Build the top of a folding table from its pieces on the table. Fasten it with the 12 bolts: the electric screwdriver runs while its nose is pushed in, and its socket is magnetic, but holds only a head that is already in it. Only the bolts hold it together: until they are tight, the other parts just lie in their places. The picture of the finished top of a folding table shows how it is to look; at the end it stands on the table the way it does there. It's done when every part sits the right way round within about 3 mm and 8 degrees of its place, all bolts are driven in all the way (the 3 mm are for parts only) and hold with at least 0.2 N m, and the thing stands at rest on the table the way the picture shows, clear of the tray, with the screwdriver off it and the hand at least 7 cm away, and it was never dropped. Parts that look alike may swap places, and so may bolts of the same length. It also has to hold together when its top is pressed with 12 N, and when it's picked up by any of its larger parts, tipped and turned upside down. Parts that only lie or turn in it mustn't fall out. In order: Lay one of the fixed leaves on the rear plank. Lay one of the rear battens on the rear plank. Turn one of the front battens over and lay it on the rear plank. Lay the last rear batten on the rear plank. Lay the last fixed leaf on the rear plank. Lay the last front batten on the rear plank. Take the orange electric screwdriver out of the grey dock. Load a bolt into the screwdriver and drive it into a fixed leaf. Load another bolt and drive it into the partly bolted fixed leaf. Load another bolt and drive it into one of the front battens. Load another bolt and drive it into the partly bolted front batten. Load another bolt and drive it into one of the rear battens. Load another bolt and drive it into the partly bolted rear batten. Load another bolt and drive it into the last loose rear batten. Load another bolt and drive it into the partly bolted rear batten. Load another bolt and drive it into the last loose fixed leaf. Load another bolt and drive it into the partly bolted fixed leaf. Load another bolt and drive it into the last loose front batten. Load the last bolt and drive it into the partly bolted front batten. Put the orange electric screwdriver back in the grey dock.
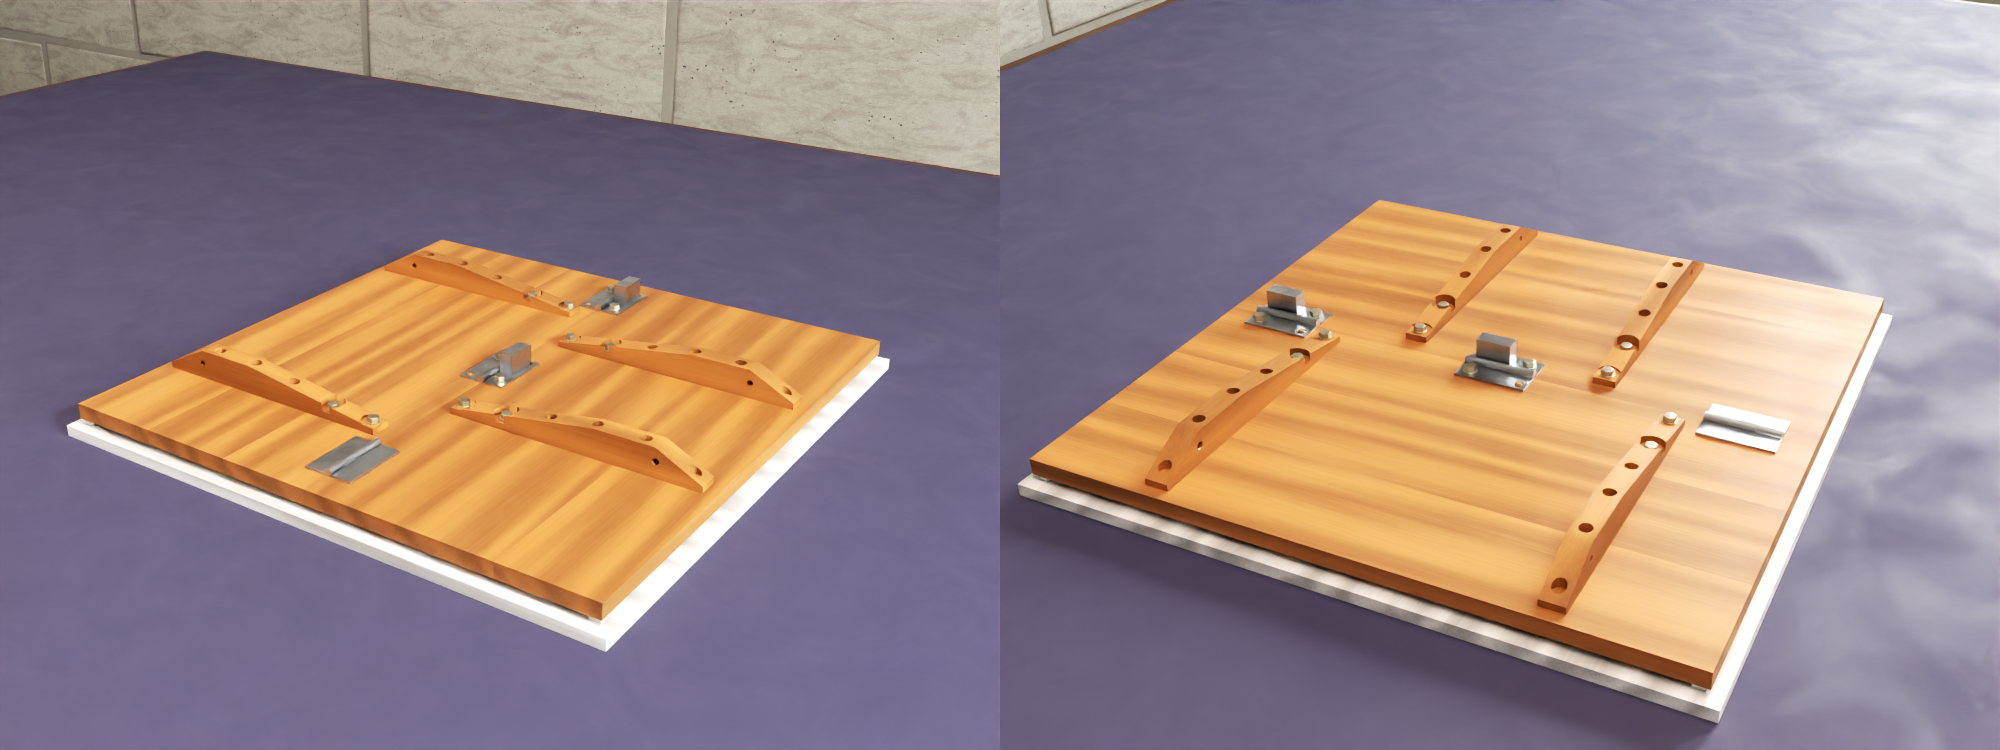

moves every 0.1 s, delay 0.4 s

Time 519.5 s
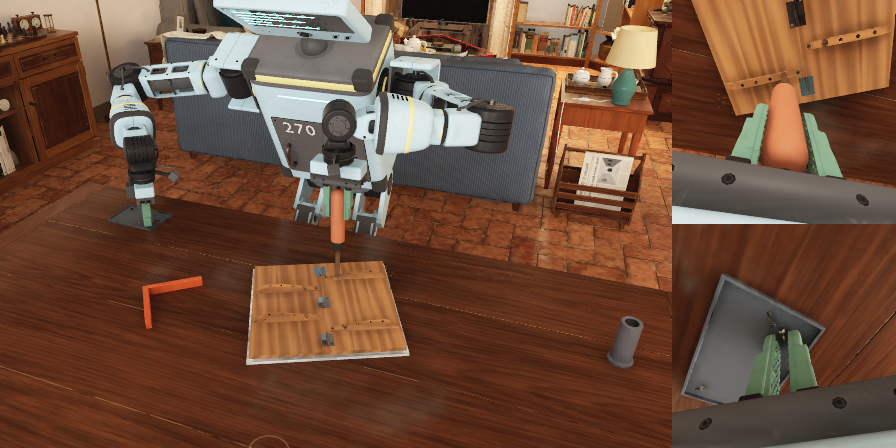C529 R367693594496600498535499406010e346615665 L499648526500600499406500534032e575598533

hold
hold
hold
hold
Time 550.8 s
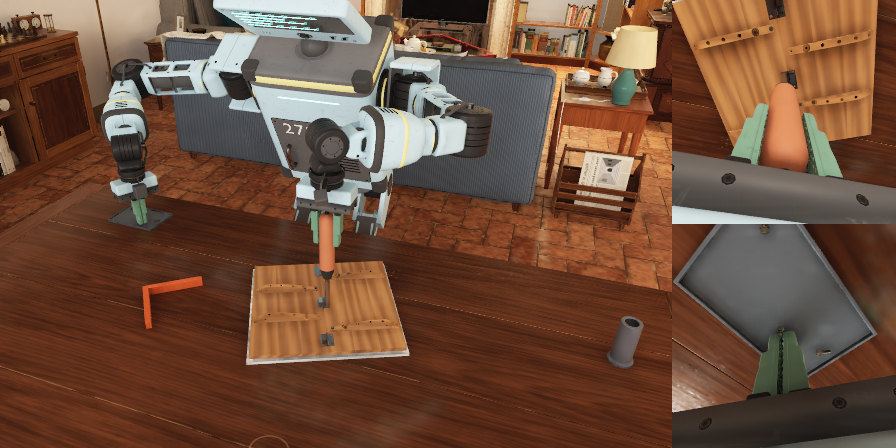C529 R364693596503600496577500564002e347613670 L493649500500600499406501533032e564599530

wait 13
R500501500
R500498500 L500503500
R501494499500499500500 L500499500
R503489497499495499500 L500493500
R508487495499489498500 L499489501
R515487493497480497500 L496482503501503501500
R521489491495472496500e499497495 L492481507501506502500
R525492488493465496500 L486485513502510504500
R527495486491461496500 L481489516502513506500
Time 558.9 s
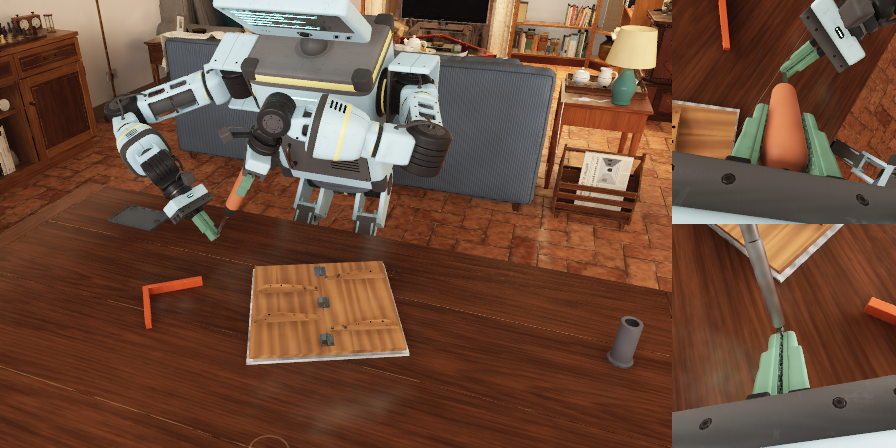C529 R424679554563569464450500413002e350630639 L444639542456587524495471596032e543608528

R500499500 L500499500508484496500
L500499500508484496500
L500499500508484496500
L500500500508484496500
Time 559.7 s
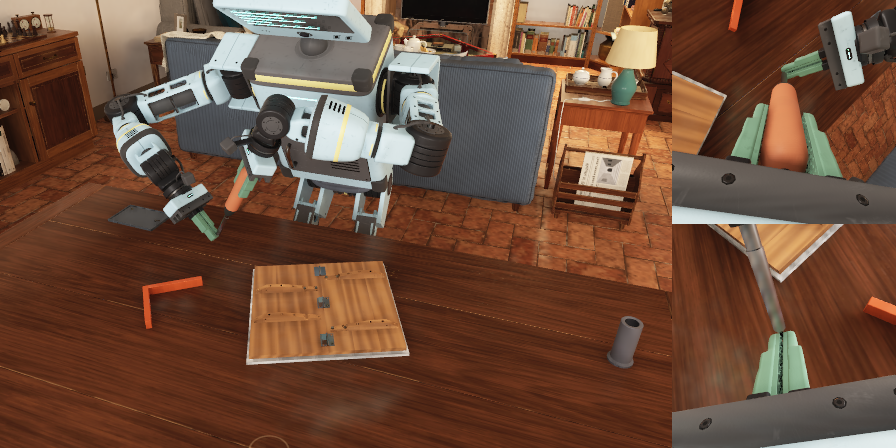C529 R424679554563569464450500413002e350630639 L443640543456587524461458582032e543608528

L500499500508484495500
L500499499508484495500
L500499500508484496500
L501499500507484496500
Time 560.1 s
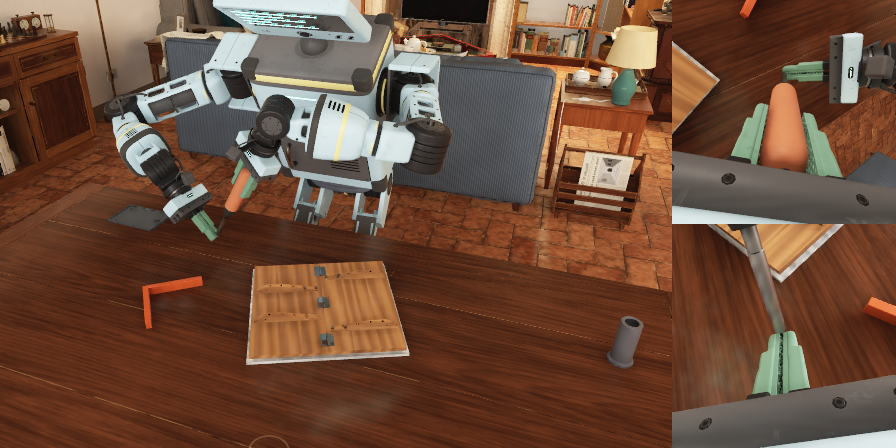C529 R424679554563569464450500413002e350629639 L443640543456587524441452565032e543606528

L500499500507485496500
L500499500507485496500
L500499500504490497500
hold
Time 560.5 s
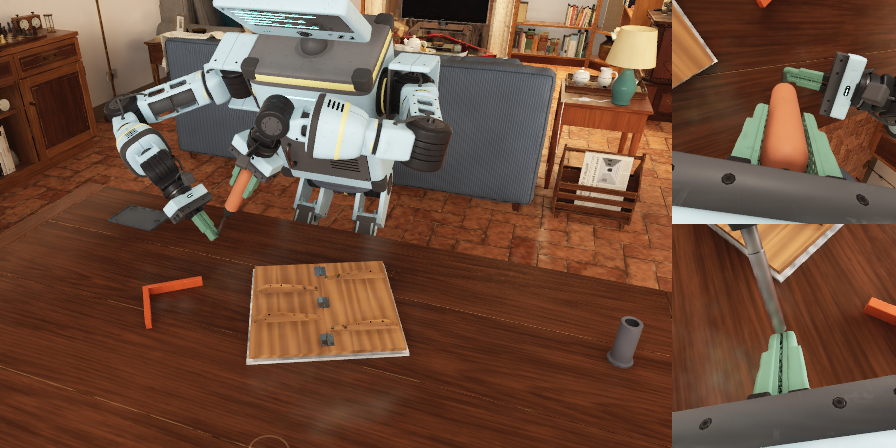C529 R424679554563569464450500413001e350629639 L443640543457587524424451542032e543605528

hold
L501500499500500500500
hold
hold
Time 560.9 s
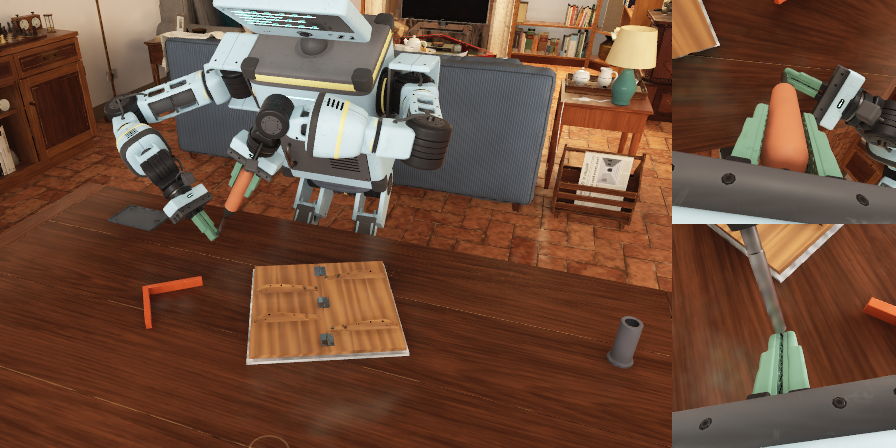C529 R424679554563569464450500413002e350629639 L443640543457587524417452527032e543604528

L500499500
hold
hold
hold
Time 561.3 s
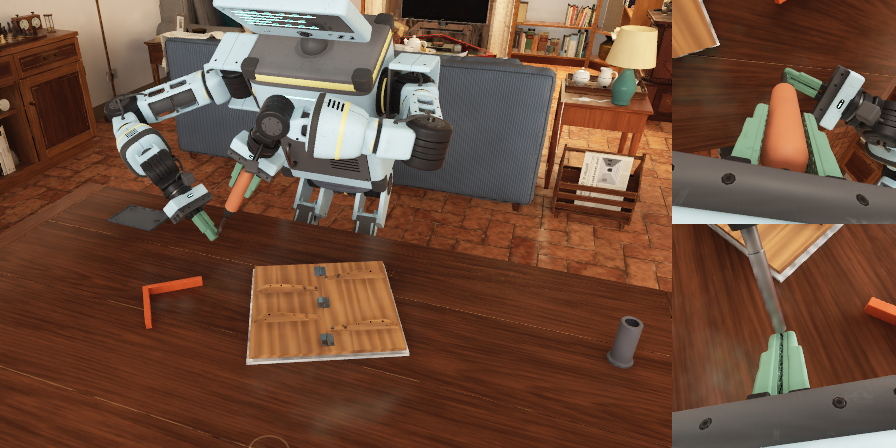C529 R424679554563569464450500413002e350630639 L443640543457587524417451527032e543605528

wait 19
R500500500500500500514
R500500500500500500508
hold
hold
hold
L501498500
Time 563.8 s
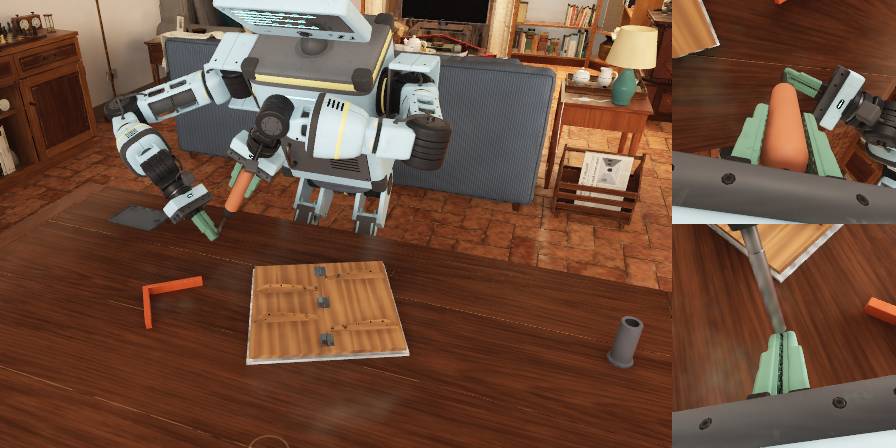C529 R424679554563569464450500413008e350630639 L443640542457587524417452527032e543605528

R498499501 L502496499
R494498505501500501500 L504493497
R489497509502501502500 L508491494500500499500
R481498515504502503500 L514491489498500497500
R472500523507503505500 L521491484497500495500
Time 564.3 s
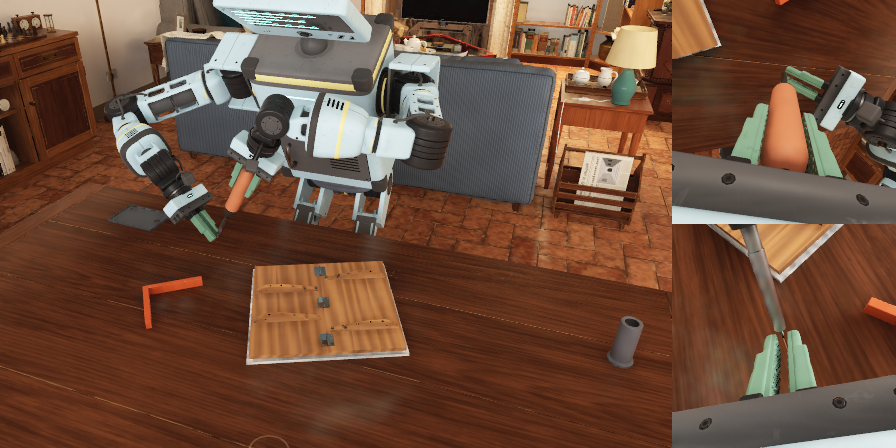C529 R424679554563569464450500413009e350629639 L443640542457587524417452528032e543604528

R466501528509505507500 L525493481497500494500
R463502531510506509500 L527496479496500493500
R461502533511506509500 L528497478495500492500
R460502535511506509500 L529498477495500492500
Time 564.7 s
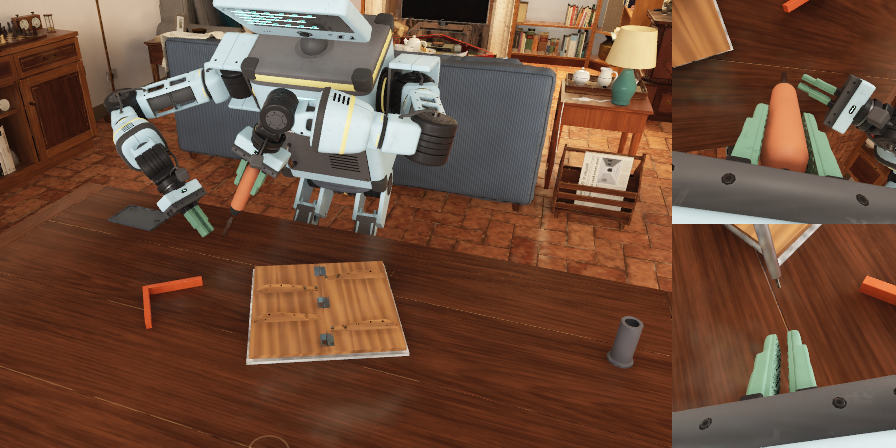C529 R417678559559573466448502414009e349627643 L448637539460589522415455528032e545602528

R460502535511506510500 L529499478496500492500
R461502534510507510500 L529499478496500492500
R460502533510507510500 L528499478495500492500
R459502534510507510500 L528499477495500492500e510490502
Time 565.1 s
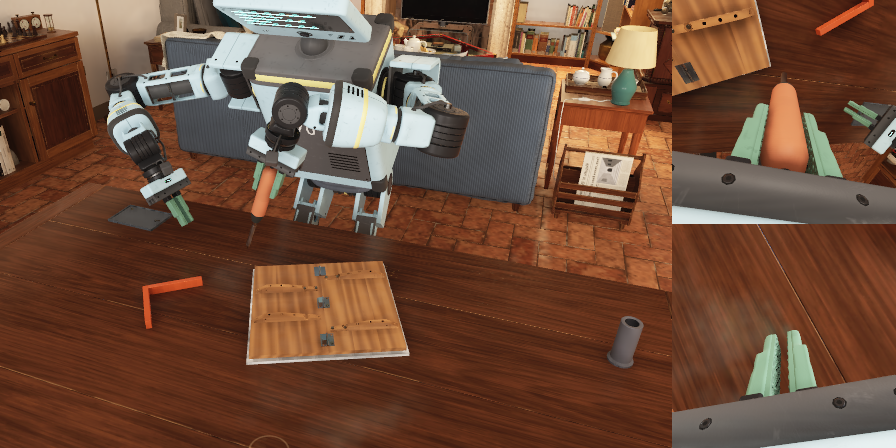C529 R398679575544586475439508421009e346617659 L462635528473595515410469531032e552598529

R459502534509507511500 L528500478495500492500
R460501534509507511500 L528500478495500492500
R459500534509508511500 L526502479496500492500
R459501533508508511500 L523506481497500493500
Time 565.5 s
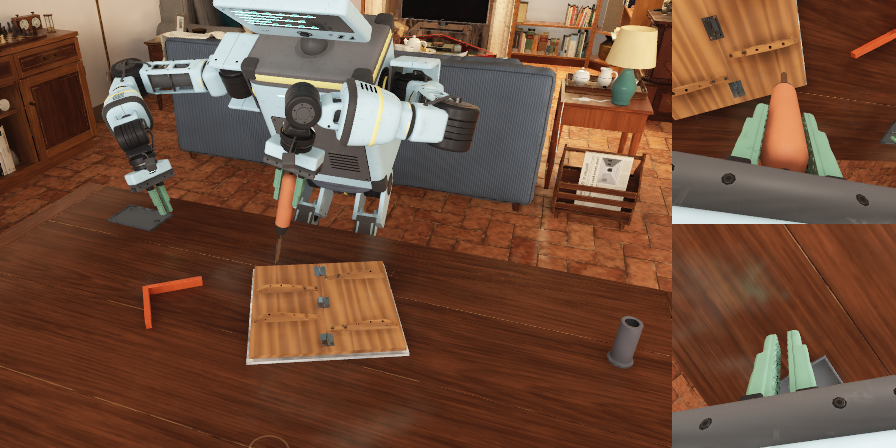C529 R380680591529595485429510430009e347611672 L474635517485599508407483533032e557594529

R461502533507507511500 L517509485497500495500
R465504531507506510500 L511510491497500497500
R472506525506505508500e505496511 L505510496499500498500
R480509517504504506500 L501508499e499501500
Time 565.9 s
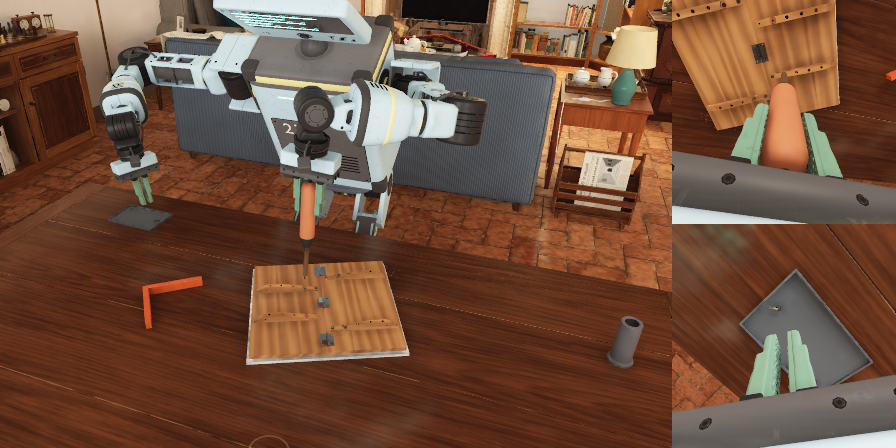C529 R365680604513599494421507438009e349606680 L484637509495600502406495534032e560593530

R488509510502503504500 L499504500
R495506504
R499505501
hold
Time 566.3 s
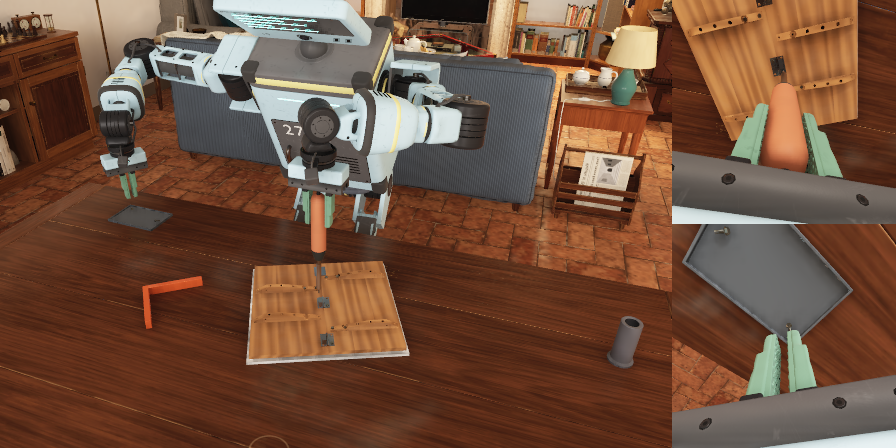C529 R350683617499600503416501446009e352602687 L489642505500600500406500534032e562595530

hold
hold
hold
hold
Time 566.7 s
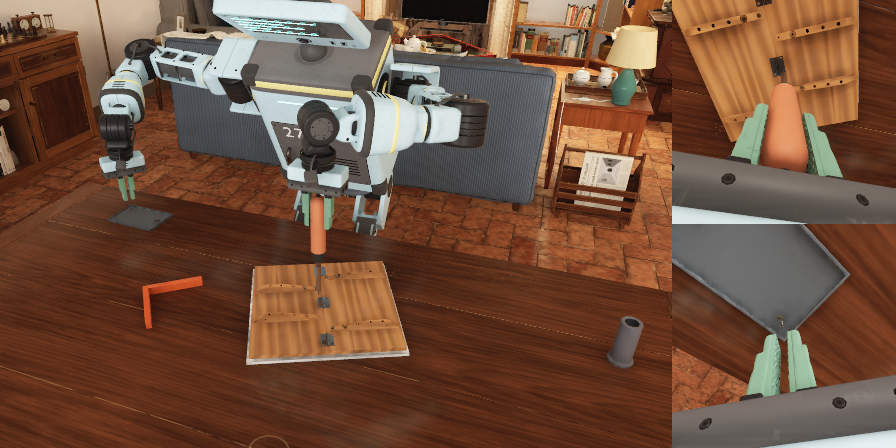C529 R349685618498600504415500448009e352602687 L488642505500600499406500534032e561595530

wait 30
L501500500
L501502500
L501504500
L501505500
L501504500
L500504501
L500503501
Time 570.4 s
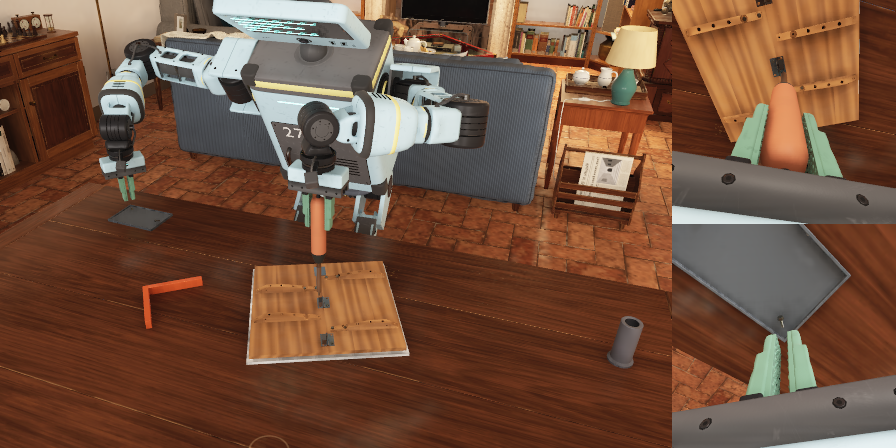C529 R349685618498600504415500448009e352602687 L489643505500600500406500534032e562595530

L500502500
hold
hold
hold
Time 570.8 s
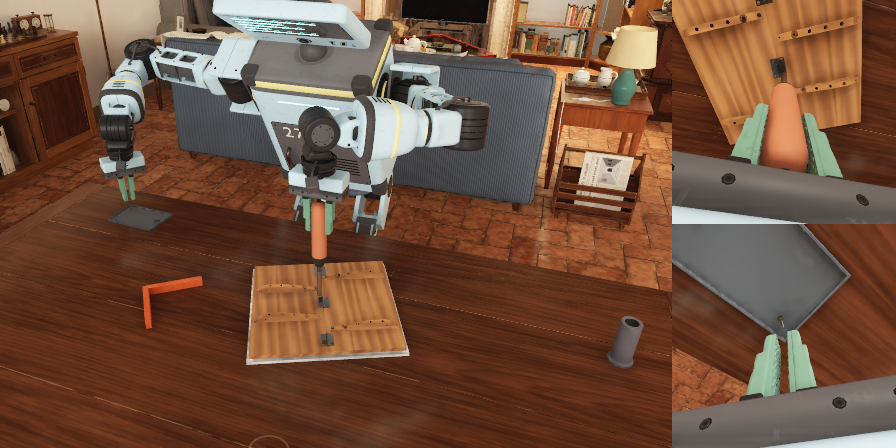C529 R349685618498600504415500448009e352602687 L489645505500600499406500534032e562596530

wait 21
R500501500 L500501500
R500503500 L500503500
R500506501 L500505500
R500509501500501500500 L500505500
R500510501 L500507500
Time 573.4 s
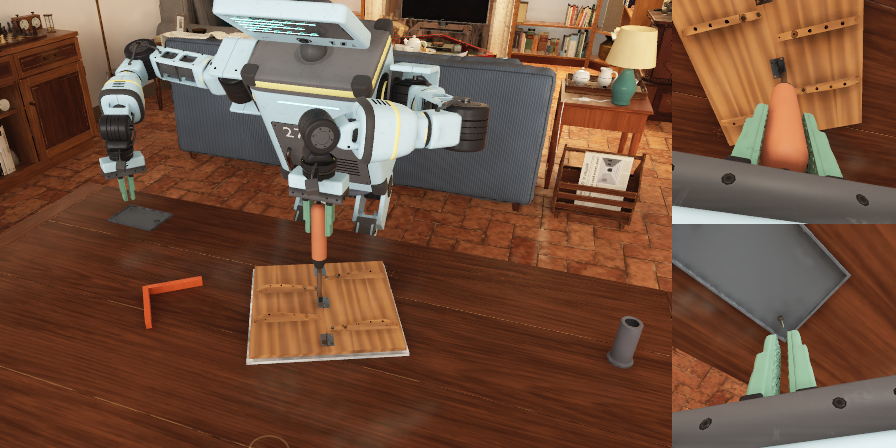C529 R349685618498600503415500448009e352602687 L489646505500600500406500534032e562597530

R500509500501501500500 L500508500
R500508500 L500508500
R499506500
R499504499
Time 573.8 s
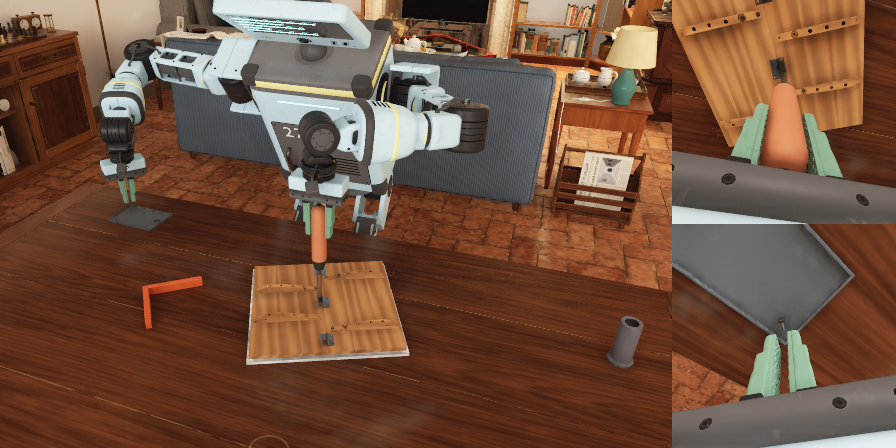C529 R349688618498600504414500448009e352603686 L489647505500600499406500534032e562597530

R500503499
hold
hold
R500501500500500500503
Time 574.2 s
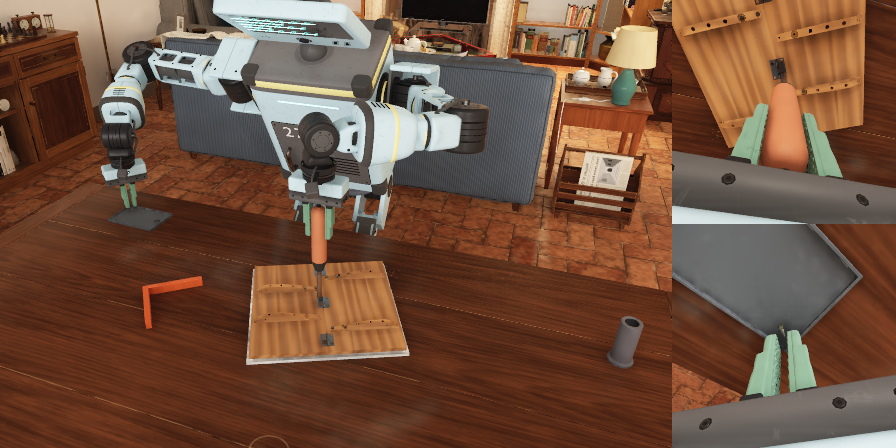C529 R349691619498600504414500449009e351604685 L489648505500600499406500534032e562598530

R500501500500500500503
R500501500500500500497
hold
R500501499
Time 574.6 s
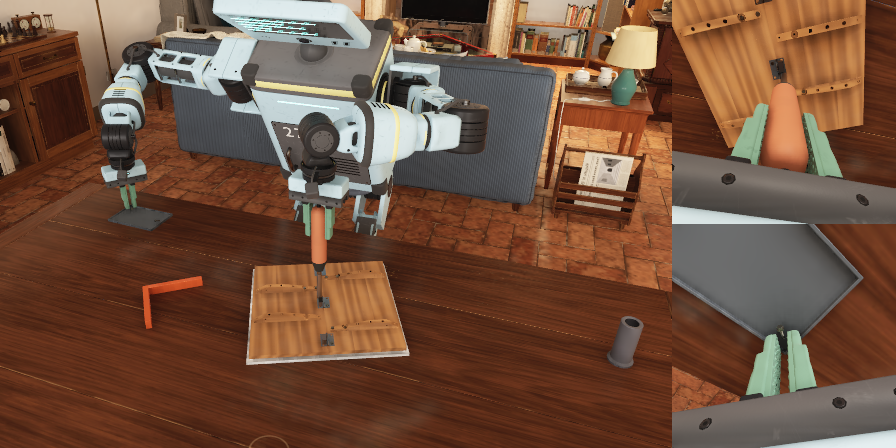C529 R349692618498600504414500449009e351604685 L489648505500600499406500534032e562598530

R501501497 L500507500
R503501495
R505501492
R505501490
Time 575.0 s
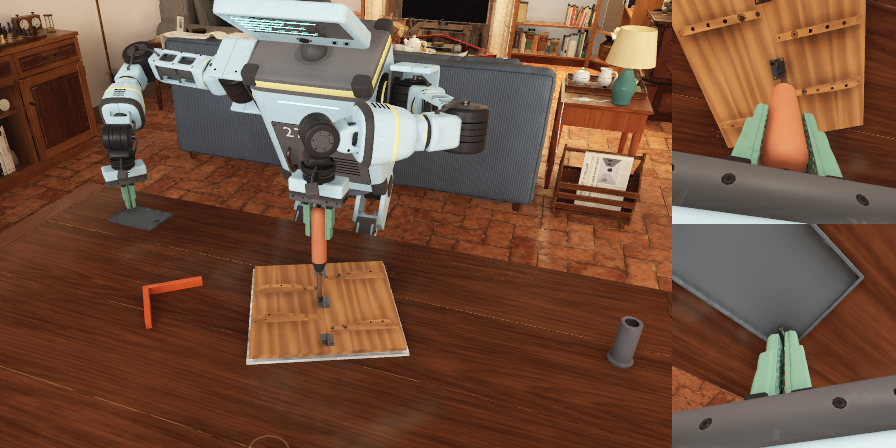C529 R349692618498600504414500449004e351604685 L489648505500600499406500534032e562598530

R505501490
R504500491
R503500493
R502500496500500500506
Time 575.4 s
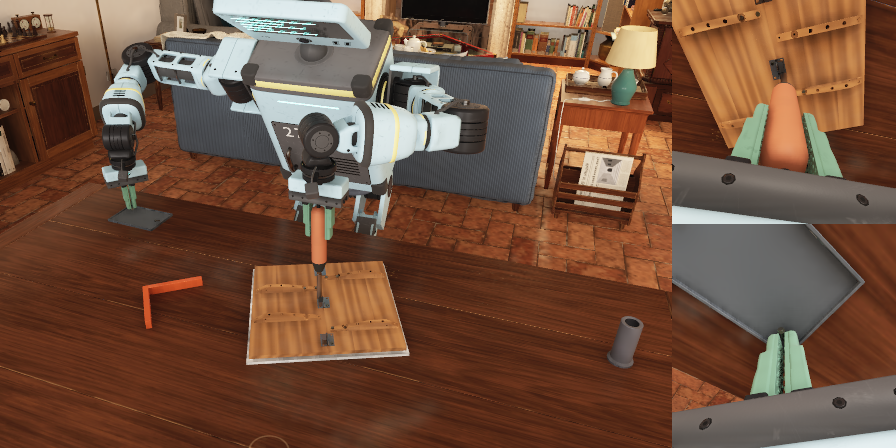C529 R350692617498600505414500449004e350606683 L489648506500600499406500534032e562598530

R501500498
hold
hold
hold
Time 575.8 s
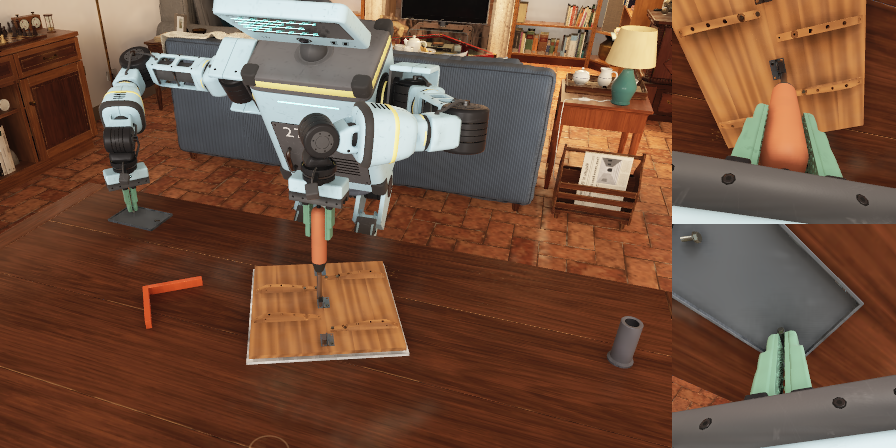C529 R352692613498600504414500449005e350607681 L489648505500600499406500534032e562598530

R499500501 L500506500
R499500502
R499501502
R500502501 L501506500
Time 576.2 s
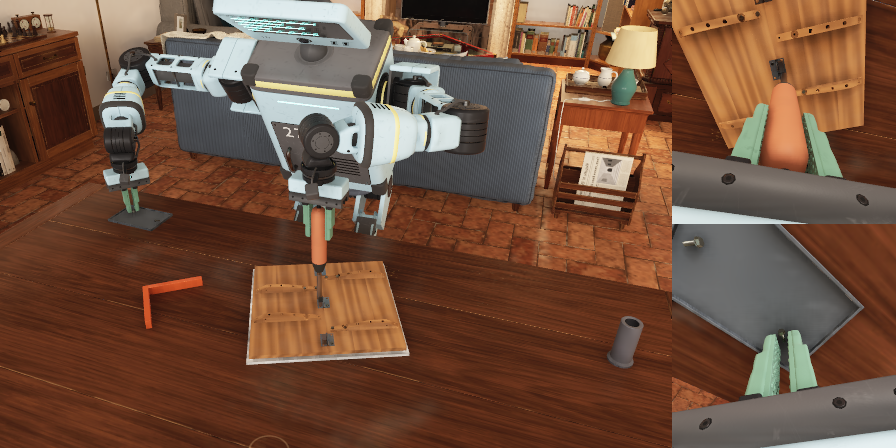C529 R352692613498600504414500449010e350607681 L489648505500600499406500534032e562598530

R500502500
R500502499 L500506500
hold
hold
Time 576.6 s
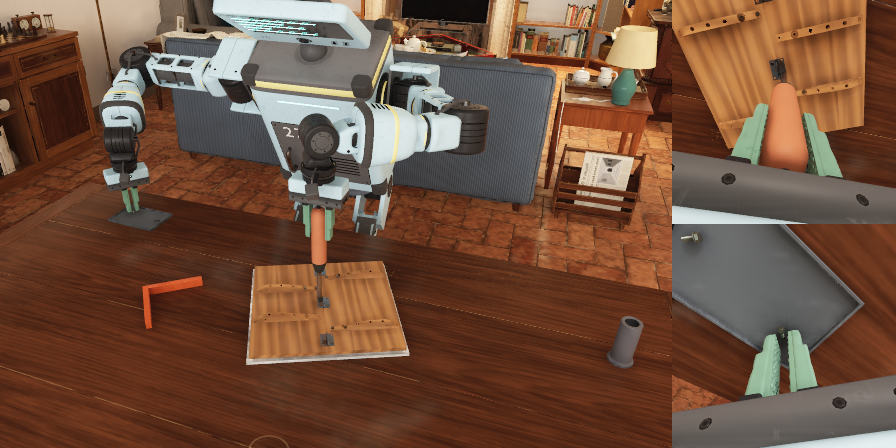C529 R352692614498600504414500449010e350607682 L489648506500600499406500534032e562598530

R500501500500500500490
hold
hold
hold
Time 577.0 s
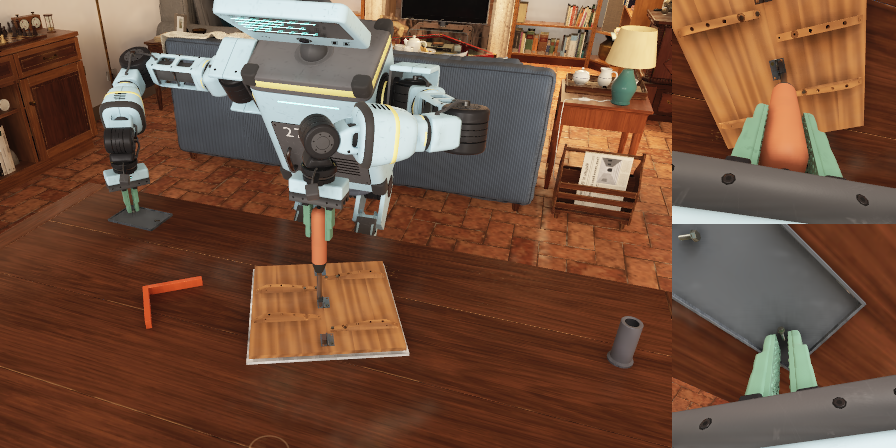C529 R352693614498600504414500449010e350607682 L489649506500600499406500534032e562598530

hold
L501506500
hold
hold
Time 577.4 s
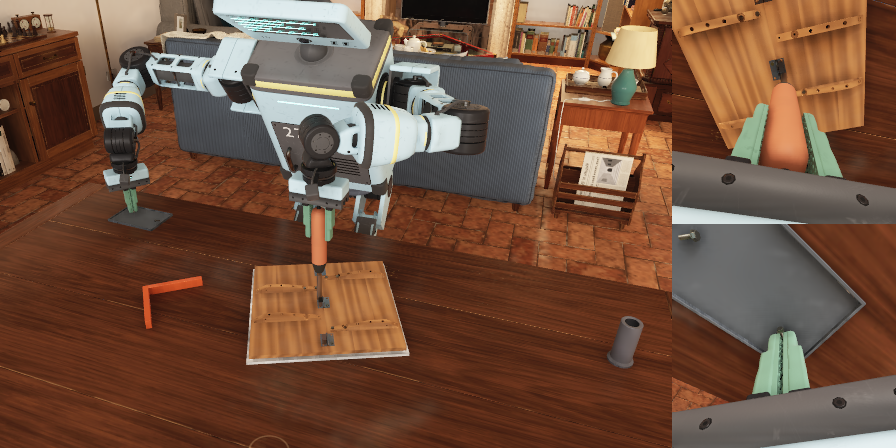C529 R352693614498600504414500449002e350607682 L489649506500600499406500534032e562598530

hold
L500506500
hold
hold
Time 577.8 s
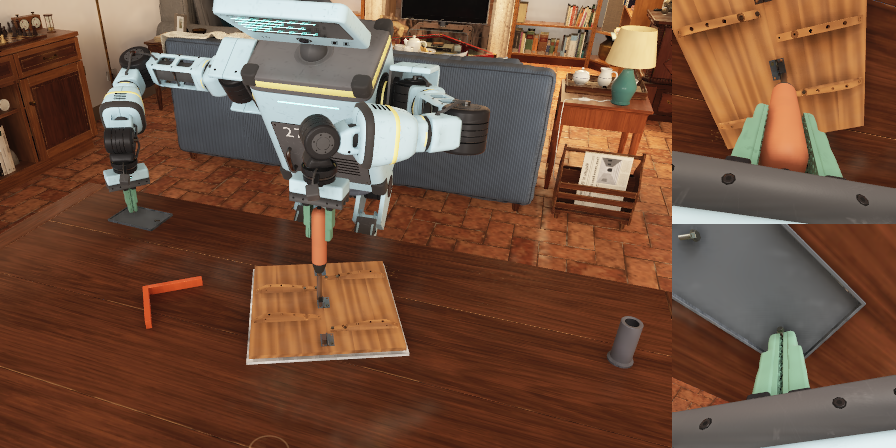C529 R352693614498600504414500449002e350607682 L489649506499600499406500534032e563598530

L500506499
hold
hold
L500506500
